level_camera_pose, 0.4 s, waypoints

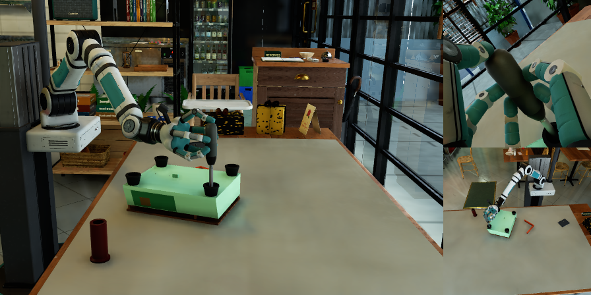R -27 330 1259, 87 0 -50, -4 100 -7, 56, tips 0 -54 145, 20 -6 145, 18 20 144, -22 16 143, -20 -8 145. Base. Camera 573, 0 27 96, 100 -2 0
R493583565587500450496600493056t500500500i500500500m500500500r500500500l500500500 B500500500

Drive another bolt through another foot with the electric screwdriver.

R493584565587501450495600493041t499530492i456497465m465490481r539495481l545496463
